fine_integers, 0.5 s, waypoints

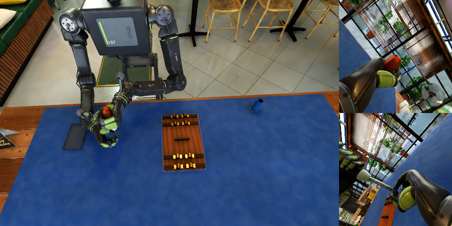R 539 -6 124, 8 100 6, 100 -8 -1, 0, tips 18 40 107, 20 52 108, 6 45 64, -10 43 57, -22 42 51. L 565 -49 306, 58 -80 14, -80 -59 -8, 0, tips 35 -64 102, 20 -38 68, 6 -36 68, -9 -32 64, -22 -31 61. Base. Camera 860 225 824, -53 0 -85, 4 100 -2
53861,-609,12427,-12183,-11209,-12907,0,1843,3951,10655,1959,5188,10821,636,4460,6395,-1001,4288,5650,-2187,4178,5139,56487,-4891,30618,14989,-8473,18089,0,3508,-6405,10224,2012,-3752,6783,569,-3616,6786,-895,-3227,6350,-2175,-3077,6101,0,0,0

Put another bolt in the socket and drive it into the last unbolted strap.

53850,-604,12357,-12166,-11243,-12886,0,1930,4467,10359,2012,4803,10599,638,4462,6386,-1025,4227,5671,-2151,4180,5134,56894,-4706,30618,15652,-7959,18525,0,3457,-6568,10152,2156,-4749,5787,460,-4596,5969,-1026,-4413,5359,-2224,-4045,4667,-7,-41,-1
